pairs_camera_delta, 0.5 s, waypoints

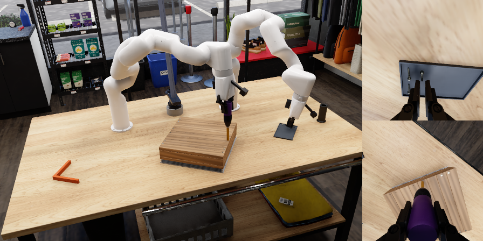R 204 -63 1472, 15 89 43, -65 41 -64, 36. L 579 9 1757, -14 83 55, -35 48 -81, 8. Camera 946, -6 -87 -49

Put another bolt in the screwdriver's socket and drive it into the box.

R: position x=-1 y=+8 z=+5 rotation rx=+0.3 ry=-0.3 rz=+0.5 grip=-36 | L: position x=+1 y=+10 z=+7 rotation rx=+0.0 ry=+0.0 rz=-0.1 grip=+1
